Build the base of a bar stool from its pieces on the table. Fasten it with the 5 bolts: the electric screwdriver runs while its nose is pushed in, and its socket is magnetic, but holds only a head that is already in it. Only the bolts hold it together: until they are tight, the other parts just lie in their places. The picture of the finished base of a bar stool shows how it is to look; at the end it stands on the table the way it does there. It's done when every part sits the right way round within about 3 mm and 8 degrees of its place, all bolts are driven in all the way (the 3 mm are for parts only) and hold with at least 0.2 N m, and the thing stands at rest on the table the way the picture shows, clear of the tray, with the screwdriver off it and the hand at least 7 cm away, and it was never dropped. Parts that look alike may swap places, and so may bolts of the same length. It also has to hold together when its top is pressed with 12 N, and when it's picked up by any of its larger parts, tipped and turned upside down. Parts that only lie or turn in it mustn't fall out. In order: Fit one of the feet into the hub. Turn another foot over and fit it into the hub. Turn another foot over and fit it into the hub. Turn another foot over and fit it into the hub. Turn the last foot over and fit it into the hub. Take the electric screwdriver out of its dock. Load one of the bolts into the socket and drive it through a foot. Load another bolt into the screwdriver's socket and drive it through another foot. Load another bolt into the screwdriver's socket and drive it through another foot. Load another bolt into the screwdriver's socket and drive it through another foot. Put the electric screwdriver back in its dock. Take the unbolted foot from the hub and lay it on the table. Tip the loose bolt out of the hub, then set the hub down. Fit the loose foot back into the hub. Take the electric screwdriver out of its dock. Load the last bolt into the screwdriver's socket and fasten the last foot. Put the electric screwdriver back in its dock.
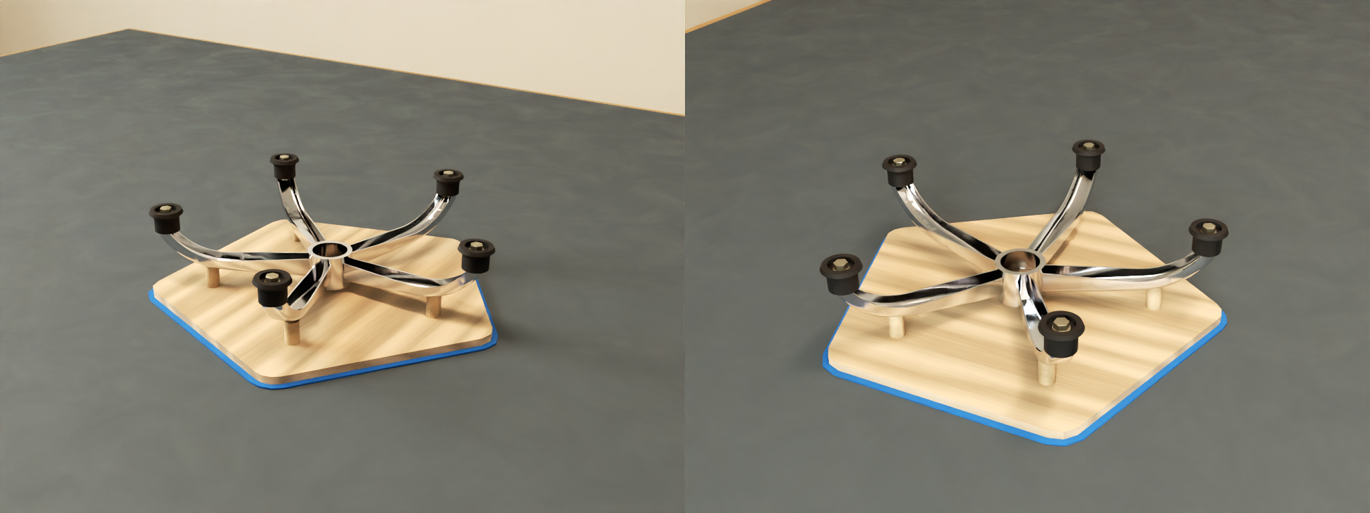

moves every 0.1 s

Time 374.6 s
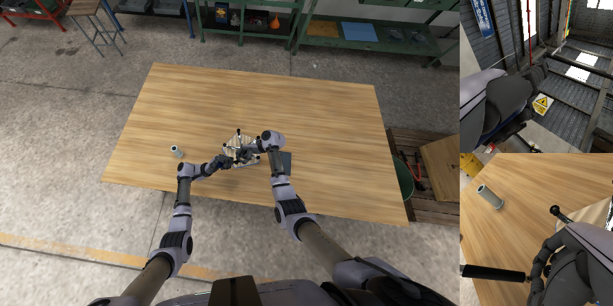C569 R512694312448548429450550571000t515540608i521551609m505544567r488542560l473539554e552645249 L501648288578466447477563426000t566406579i521457576m505459574r489462572l472456573e454650223

hold
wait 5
Rt502502499
hold
hold
hold
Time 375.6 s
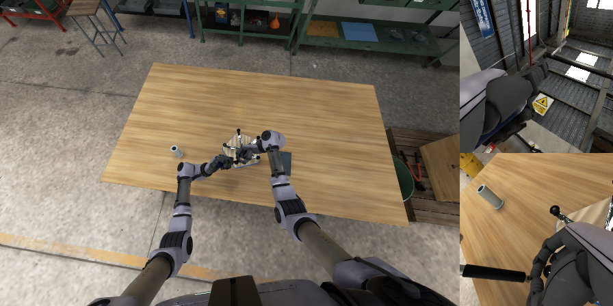C569 R512694312448548430450550571000t516540608i521551609m505544567r488542560l473539554e552645249 L501648288578466447477563426000t566406579i521457576m505459574r489462572l472456573e454650223

Rt501503499
hold
hold
R500499501
hold
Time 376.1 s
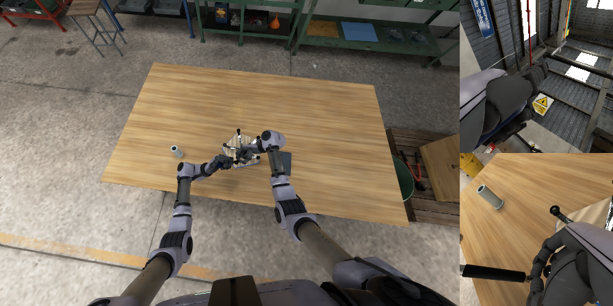C569 R512694312448548430450550571000t516540608i521551609m505544567r488542560l473539554e552645249 L501648288578466447477563426000t566406579i521457576m505459574r489462572l472456573e454650223

R500499501
R499499501
R499499500
R500498499
R500499499
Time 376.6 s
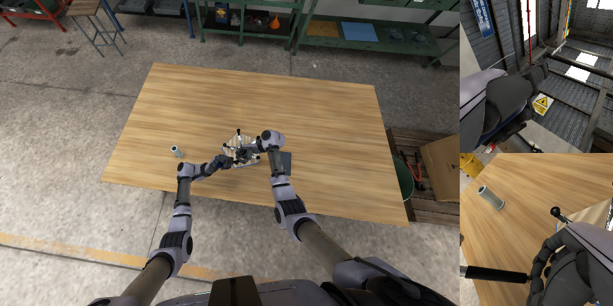C569 R512694312448548430450549571000t516540608i521551609m505544567r488542560l473539554e552645249 L501648288578466447477563426000t566406579i521457576m505459574r489462572l472456573e454650223

R499499500
R499500500
hold
hold
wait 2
R500499501
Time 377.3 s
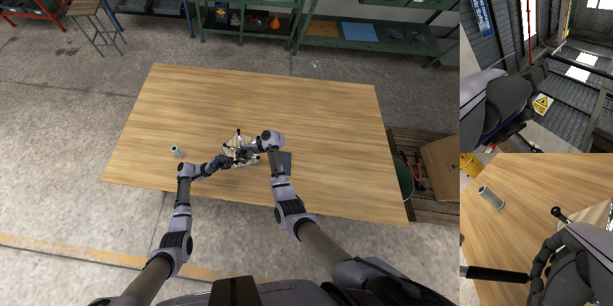C569 R511694312448548430450550571000t516540608i521551609m505544567r488542560l473539554e552645249 L501648288578466447477563426000t566406579i521457576m505459574r489462572l472456573e454650223

R500499500502503501500
R500499499505509504500
R501500497507513506500
R502501497508514506500
R501500498508515506500
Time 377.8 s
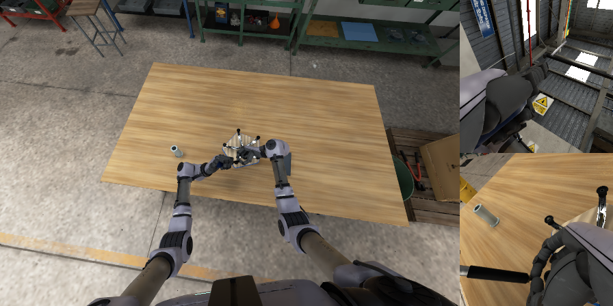C569 R511694312433550446461538584000t516540608i521551609m505544567r488542560l473539554e556649239 L501648288578466447477563426000t566406579i521457576m505459574r489462572l472456573e454650223

R501500499508515506500 Li500500496
R501500498508515506500
R500500499508514506500 Lm500499495
R500500499508514506500
R500501499508514506500
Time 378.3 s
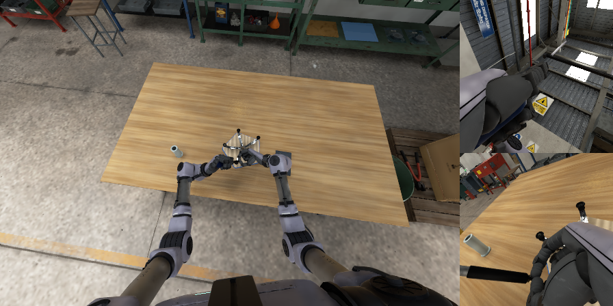C569 R511693312417548473481521596000t516540608i521552609m505544567r488542560l473539554e558653223 L501648288578466447477563426000t566406579i521457576m505459574r489462572l472456573e454650223

R501501497508515506500
R501500497508515506500
R500500497508514506500
R499500498508514506500i500495497
R499500499508514506500t501504498m500500499r500500499l500500499
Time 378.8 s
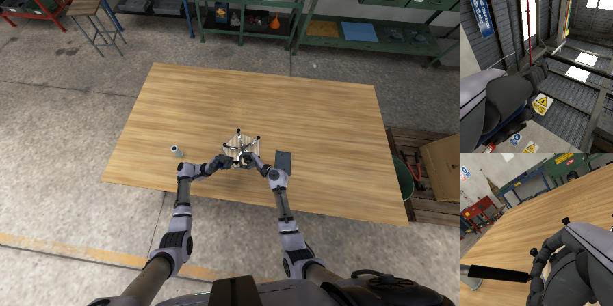C569 R511693312409540503506506600000t516540608i521552609m505544567r488542560l473539554e557653209 L501648288578466447477563426000t566406579i521457575m505459574r489462572l472456573e454650223

R499500499508514506500i500494496m500500498r500500498l500501499
R499500499506511505500t501505498i500493496m500501498r500501497l500501498
Rm500501498
Rm500501498r500501498
Rl500500499
